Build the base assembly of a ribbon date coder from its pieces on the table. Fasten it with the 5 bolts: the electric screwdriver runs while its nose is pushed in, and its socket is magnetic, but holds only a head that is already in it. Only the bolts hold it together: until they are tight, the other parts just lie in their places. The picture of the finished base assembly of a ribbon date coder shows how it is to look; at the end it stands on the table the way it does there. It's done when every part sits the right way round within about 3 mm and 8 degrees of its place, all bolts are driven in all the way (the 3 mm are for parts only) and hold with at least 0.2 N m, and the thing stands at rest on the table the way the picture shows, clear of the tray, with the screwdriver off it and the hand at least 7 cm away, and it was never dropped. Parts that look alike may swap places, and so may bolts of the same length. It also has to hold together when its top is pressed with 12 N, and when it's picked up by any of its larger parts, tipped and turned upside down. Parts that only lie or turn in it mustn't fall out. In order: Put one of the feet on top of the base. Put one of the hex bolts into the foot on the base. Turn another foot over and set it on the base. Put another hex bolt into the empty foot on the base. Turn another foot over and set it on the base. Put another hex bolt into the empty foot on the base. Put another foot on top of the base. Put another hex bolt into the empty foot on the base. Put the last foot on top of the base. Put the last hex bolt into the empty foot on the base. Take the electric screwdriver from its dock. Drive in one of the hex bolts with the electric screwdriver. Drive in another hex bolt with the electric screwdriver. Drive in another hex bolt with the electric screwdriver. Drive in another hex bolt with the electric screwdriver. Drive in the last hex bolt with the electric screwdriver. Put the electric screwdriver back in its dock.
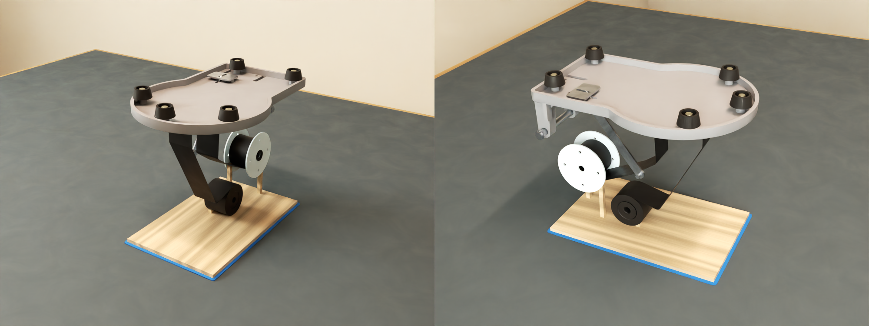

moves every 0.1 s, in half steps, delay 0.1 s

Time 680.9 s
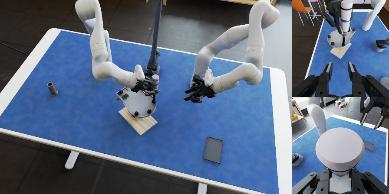C555 R519748444574564520527499404035e433666495 L554740427433573514521500598039e633663487

R500498500
R498490500
R497482494
R493474485
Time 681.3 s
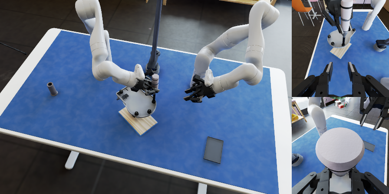C555 R519747444574564520527499404035e433666495 L554740427433573514521500598039e633663487

R488466470
R481470453
R479476441
R476482439
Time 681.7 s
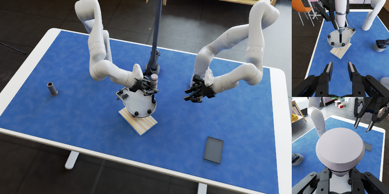C555 R517742438574564520527499404035e433667493 L554740427433573514521500598039e633663487

R483490454
R490496469
R495500483
hold
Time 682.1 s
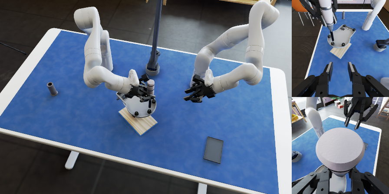C555 R513740428574564520527499404035e432673485 L554740427433573514521500598039e633663487

hold
R500500500
R500498500
hold
hold
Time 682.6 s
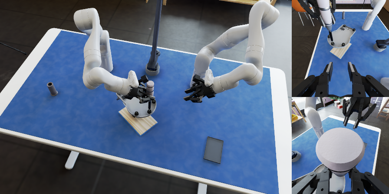C555 R513740427574564520527499404035e432673484 L554740427433573514521500598039e633663487

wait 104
R500502500
R500508500
R500512500
R498514500
R498510500
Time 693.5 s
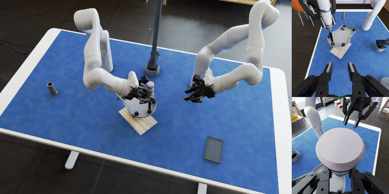C555 R513742427574564520527499404035e432674484 L554740427433573514521500598039e633663487

R500508500
hold
R500502500
hold
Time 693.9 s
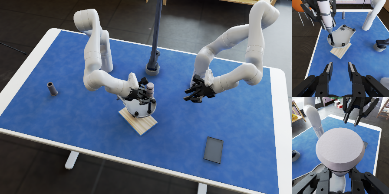C555 R513744427574564520527499404035e432674484 L554740427433573514521500598039e633663487

R500500500
hold
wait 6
R498500498
hold
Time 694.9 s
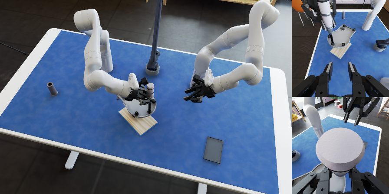C555 R513745427574564520527499404035e432674484 L554740427433573514521500598039e633663487

hold
R500500500
hold
R500502500
hold
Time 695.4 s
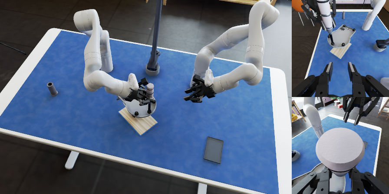C555 R512745427574564520527499404035e432674483 L554740427433573514521500598039e633663487

hold
R500500500
hold
hold
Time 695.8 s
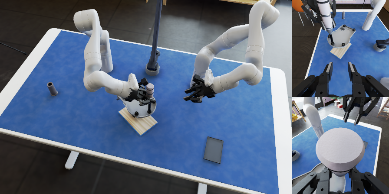C555 R512745427574564520527499404035e432674483 L554740427433573514521500598039e633663487

hold
hold
hold
hold
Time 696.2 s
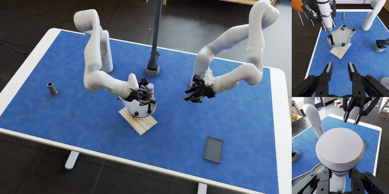C555 R512746427574564520527499404035e432674483 L554740427433573514521500598039e633663487

hold
hold
hold
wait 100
R500504500
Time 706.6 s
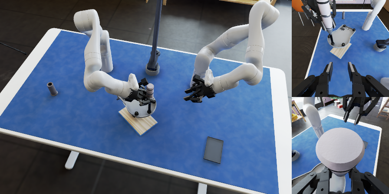C555 R513746427574564520527499404035e432674483 L554740427433573514521500598039e633663487

R500508500
R500508500
R498510498
R498512498
